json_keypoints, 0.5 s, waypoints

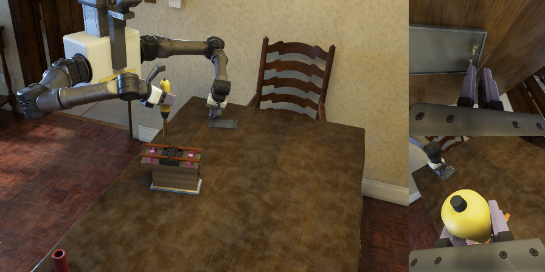R 574 -173 405, 15 87 -47, 99 -17 0, 35. L 365 371 63, -31 6 -95, -80 -56 23, 9. Base. Camera 1516 -1132 1046, -54 67 -51, 77 64 4
{"right": {"points": [555.6, -277.3, 461.5, 546.6, -168.2, 405.0, 601.2, -177.7, 405.2]}, "left": {"points": [402.5, 363.9, 176.9, 353.7, 362.9, 66.3, 376.8, 379.1, 59.8]}, "base": [0.0, 0.0, 0.000]}

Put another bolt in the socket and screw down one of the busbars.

{"right": {"points": [555.6, -277.8, 462.3, 554.2, -170.0, 405.9, 594.0, -177.0, 406.0]}, "left": {"points": [403.1, 365.1, 136.4, 355.0, 363.2, 25.5, 378.4, 379.9, 19.0]}}
